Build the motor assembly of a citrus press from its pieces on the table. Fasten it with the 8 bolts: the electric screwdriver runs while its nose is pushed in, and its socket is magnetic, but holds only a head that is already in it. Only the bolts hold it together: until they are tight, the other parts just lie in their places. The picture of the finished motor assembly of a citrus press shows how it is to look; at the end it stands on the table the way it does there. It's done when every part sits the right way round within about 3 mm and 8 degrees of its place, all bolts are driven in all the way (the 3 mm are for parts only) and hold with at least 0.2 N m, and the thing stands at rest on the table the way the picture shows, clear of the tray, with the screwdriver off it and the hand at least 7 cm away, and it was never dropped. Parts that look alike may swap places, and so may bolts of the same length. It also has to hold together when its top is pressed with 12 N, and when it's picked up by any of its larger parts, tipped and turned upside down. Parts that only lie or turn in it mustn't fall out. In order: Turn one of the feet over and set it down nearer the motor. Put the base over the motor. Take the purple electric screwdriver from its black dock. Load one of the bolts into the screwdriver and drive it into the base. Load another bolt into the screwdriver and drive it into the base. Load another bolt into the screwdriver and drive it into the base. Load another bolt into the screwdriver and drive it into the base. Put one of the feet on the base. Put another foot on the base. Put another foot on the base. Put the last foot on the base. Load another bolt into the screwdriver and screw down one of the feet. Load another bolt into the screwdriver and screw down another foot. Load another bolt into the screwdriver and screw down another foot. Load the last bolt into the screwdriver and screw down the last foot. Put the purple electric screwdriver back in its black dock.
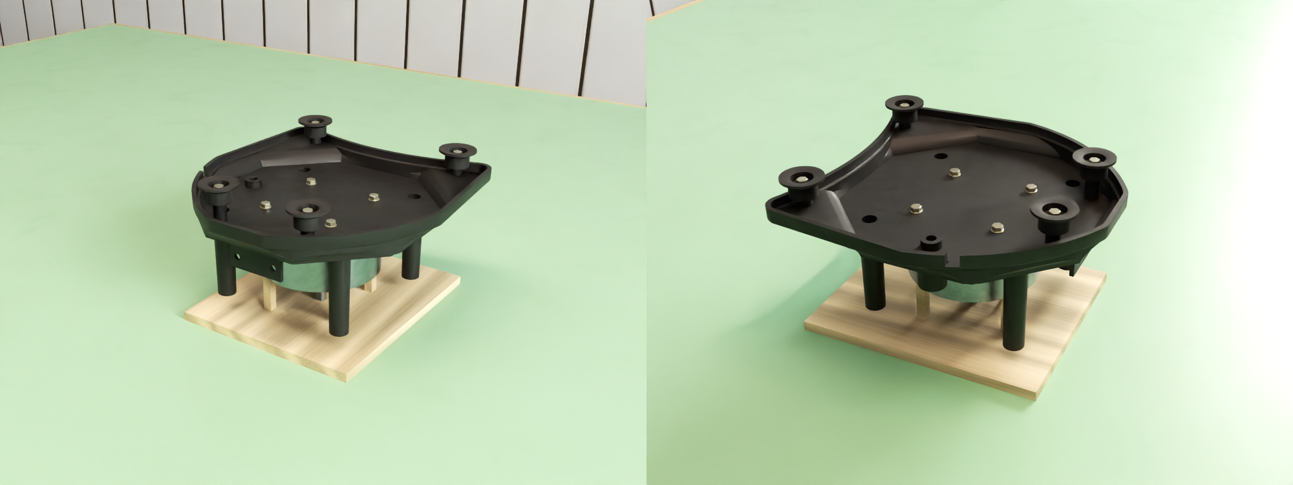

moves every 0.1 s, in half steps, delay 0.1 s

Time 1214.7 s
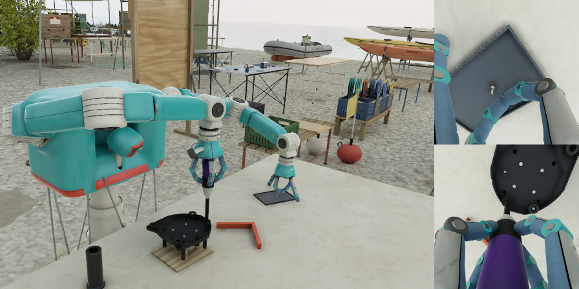C519 R497609498502600499474502597027t500478620i520500619m500519619r479500619e437550457 L572660591498600497586503551000t500505611i581500619m500494611r413500616e523589642

R499484503502498499500i467497476m497469478r536497472 L471440474480530510500
R499474503506492494500i467497476m497469478r536497472 L454442460473534508500
R497466505511486488500i467497476m497469477r536497472 L438462450468534506500
R497470505515482487500i467497475m497469477r536497472 L431478440465536503500
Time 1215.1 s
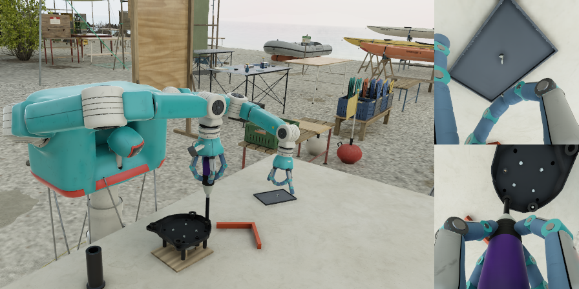C519 R498606498504600502470499595028t500478620i521500619m500519619r479500620e435549455 L565651584491598484594514531000t500505611i581500619m500494611r413500616e521585646

R497476505517480486500i467497476m497469477r536497472 L429484434465534501500
R497486503518476484500i467497476m497469477r536497472 L429484434465534501500
R497496505521472481500i467497475m497469477r536497472 L428482437465534503500
R498502507523470478500i467497475m497469477r536497472 L426482437465534503500
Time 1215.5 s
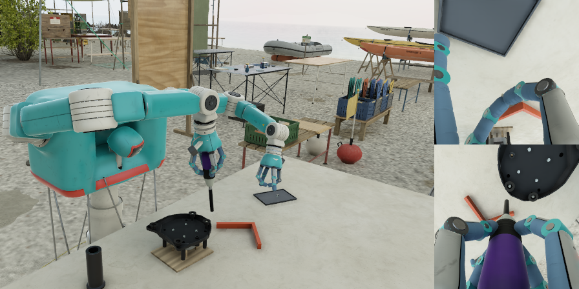C519 R498603500515597519451491587028t500478620i521500619m500519619r479500619e431552447 L548647568482590460598519498000t500505611i581500619m500494611r414500617e519587650

R498504507523470478500i467497475m497469477r536497472 L425486435465534501500
R498504507523470478500i467497475m497469477r536497472 L427486435465534501500
R498504507524470478500i467497475m497469477r536497472 L428484437466532500500e496548489
R499502511521472481500i467497475m497469477r536497472 L428484437466532500500
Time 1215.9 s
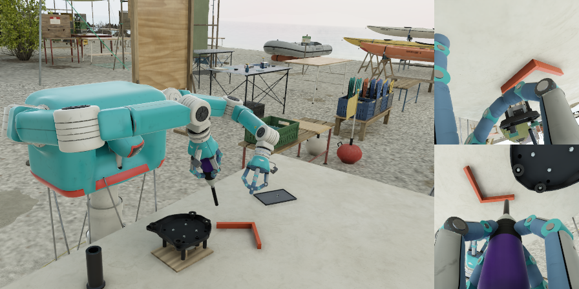C519 R498605501523590537434487574028t500478620i521500619m500519619r479500619e426561439 L534645555471579446595516472000t500505611i581500619m500494611r414500617e518594649

R505498515518474484500i467497475m497469477r536497472 L428484437465534503500
R510494524516478484500i467497475m497469477r536497472 L431484440467534502500
R513494527515482487500i467497475m497469477r536497472 L436484443468532499500
R512492524512486490500i467497475m497469477r536497472 L450488455475524500500
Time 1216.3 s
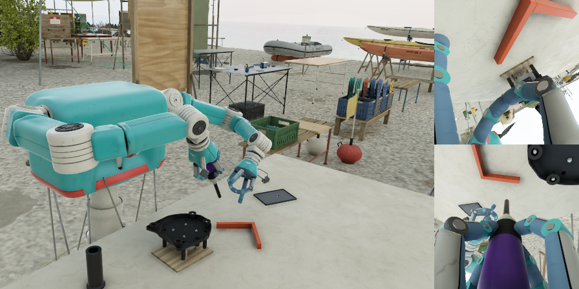C519 R500605506525580554419487557028t500478620i521500619m500519619r479500619e426569438 L517641540454562437583505445000t500505611i581500619m500494611r414500617e518606642

R510490520i467497475m497469477r535497472 L466492471482516502500
R508490518502498499500i467497475m497469477r535497472 L481496485490508501500
R507490517i467497475m497469477r535497472
R505492511i467497475m497469477r535497472 L498496501
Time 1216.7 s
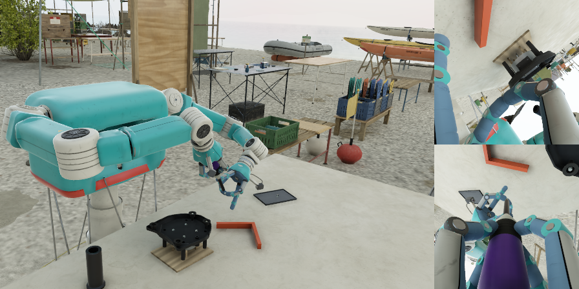C519 R502604510525578558417487554028t500478620i521500619m500519619r479500619e429570440 L512641536449557435579500438000t500505611i581500619m500494611r414500617e517610639

Ri467497475m497469477r535497472
Ri467497475m497469477r535497472
Rt500525485i467497475m497469477r535497472
Ri467497475m497469477r535497472
Ri467497475m497469477r535497472
Ri467497475m497469477r535497472
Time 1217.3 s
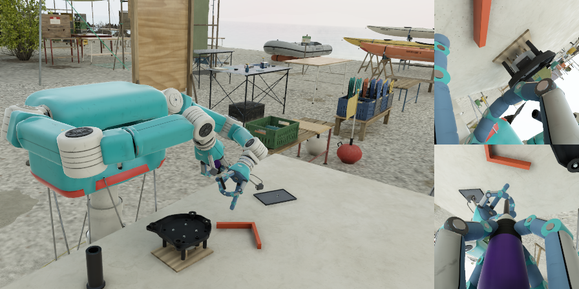C519 R503604511525578558417487554028t500478620i520500619m500519619r479500620e429570441 L512640536449557435579500438000t500505611i581500619m500494611r414500617e517610639

Ri467497475m497469477r535497472
Ri467497475m497469477r535497472
Ri467497475m497469477r535497472
Ri467497475m497469477r535497472
Ri467497475m498469477r535497472
Ri466497475m498469477r535497472
Ri466497475m498469477r535497472
Ri466497475m498469477r535497472
Ri466497475m498469477r535497472
Ri466497475m498469477r535497473
Ri466497475m498469477r535497473
Ri466497475m498469477r535497473
Ri466497475m498469477r535497473
Ri466497475m498469477r535497473
Ri466497475m498469477r535497473
Ri466497475m498469477r535497473
Ri466497475m498469477r535497473
Ri466497475m498469477r535497473
Ri466497475m498469477r535497473
Ri466497475m498469477r535497473
Ri466497475m498469477r535497473
Ri466497475m498469477r535497473
Ri466497475m498469477r535497473
Ri466497475m498469477r535497473
Ri466497475m498469477r535497473
Ri466497475m498469477r535497473
Ri466497475m498469477r535497473
Ri466497475m498469477r535497473
Ri466497475m498469477r535497473
Ri466497475m498469477r535497473
Ri466497475m498469477r535497473
Ri466497475m498469477r535497473
Ri466497475m498469477r535497473
Ri466497475m498469477r535497473
Ri466497475m498469477r535497473
Ri466497475m498469477r535497473
Ri466497475m498469477r535497473
Ri466497475m498469477r535497473
Ri466497475m498469477r535497473
Ri466497475m498469477r535497473
Ri466497475m498469477r535497473
Ri466497475m498469477r535497473
Ri466497475m498469477r535497473
Ri466497475m498469477r535497473
Ri466497475m498469477r535497473
Ri466497475m498469477r535497473
Ri466497475m498469477r535497473
Ri466497475m498469477r535497473
Ri466497475m498469477r535497473
Ri466497475m498469477r535497473
Ri466497475m498469477r535497473
Ri466497475m498469477r535497473
Ri466497475m498469477r535497473
Ri466497475m498469477r535497473
Ri466497474m498469477r535497473
Ri466497474m498469477r535497473
Ri466497474m498469477r535497473
Ri466497475m498469477r535497473
Ri466497474m498469477r535497473
Ri466497474m498469477r535497473
Ri466497474m498469477r535497473
Ri466497474m498469477r535497473
Ri466497474m498469477r535497473
Ri466497474m498469477r535497473
Ri466497474m498469477r535497473
Ri466497474m498469477r535497473
Ri466497474m498469477r535497473
Ri466497474m498469477r535497473
Ri466497474m498469477r535497473
Ri466497474m498469477r535497473
R497500503499498498500i466497474m498469477r535497473
R498504507499496496500i466497474m498469477r535497473
R499510509499496496500i466497474m498469477r535497473
R499514511499494496500i466497474m498469477r535497473
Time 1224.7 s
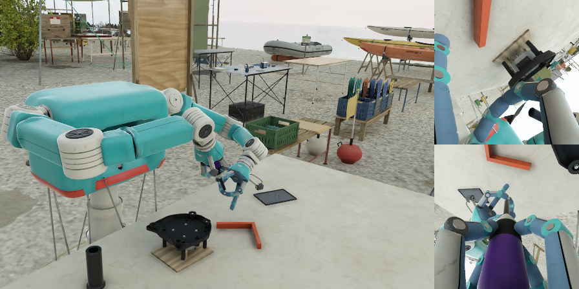C519 R503606512525578558416489552028t500478620i520500619m500519619r479500620e429571441 L512640536449557435579500438000t500505611i581500619m500494611r414500617e517610639

R499516511i466497474m498469477r535497473
R499512511499498498500i466497474m498469477r535497473
R500506508i466497474m498469477r535497473
R500502506i466497474m498469477r535497473
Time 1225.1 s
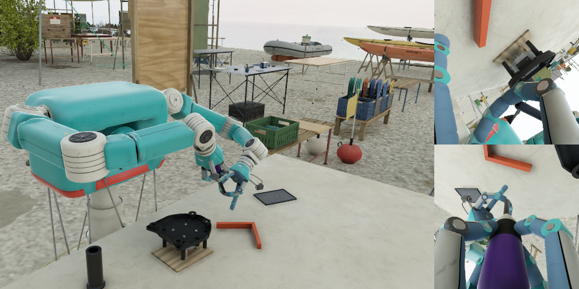C519 R503610514525578558414490550028t500478620i520500619m500519619r479500620e430573442 L512640536449557435579500438000t500505611i581500619m500494611r414500617e517610639

Ri466497474m498469477r535497473
Ri466497474m498469477r535497473
Ri466497474m498469477r535497473
Ri466497474m498469477r535497473
Ri466497474m498469477r535497473
Rt500524485i466497474m498469477r535497473
Ri466497474m498469477r535497473
Ri466497474m498469477r535497474
Ri466497474m498469477r535497474
Ri466497474m498469477r535497473
Ri466497474m498469477r535497473
R501496502498500501500i466497474m498469477r535497474
R501496504i466497474m498469477r535497474
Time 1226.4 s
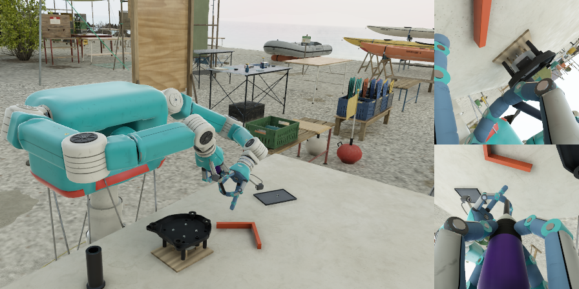C519 R503610514525578558414490551028t500478620i520500619m500519619r479500620e431574442 L512640536449557435579500438000t500505611i581500619m500494611r414500617e517610639

R499496504i466497474m498469477r535497474
R499496503i466497474m498469477r535497474
R499498503i466497474m498469477r535497474
Ri466497474m498469477r535497474
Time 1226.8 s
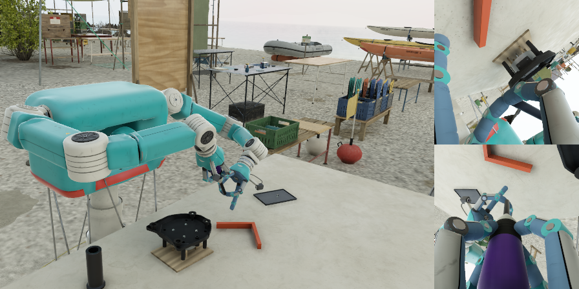C519 R504611515525578557414490551028t500478620i520500619m500519619r479500620e431574443 L512641536449557435579500438000t500505611i581500619m500494611r414500617e517610639

R499498504i466497474m498469477r535497474
R495498506499500496500i466497474m498469477r535497474
R492498507496500495500i466497474m498469477r535497474
R490496507496502495500i466497474m498469477r535497474
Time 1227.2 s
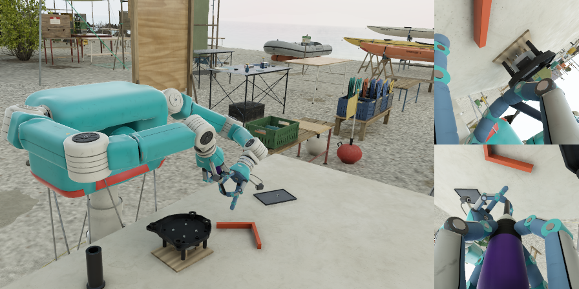C519 R503611515527578556414493551028t500478620i520500619m500519619r479500619e431573442 L512641536449557435579500438000t500505611i581500619m500494611r414500617e517610639

R492494507496502495500i466497474m498469477r535497474
Ri466497474m498469477r535497474
Ri466497474m498469477r535497474
R499490496503500501500i466497474m498469477r535497474
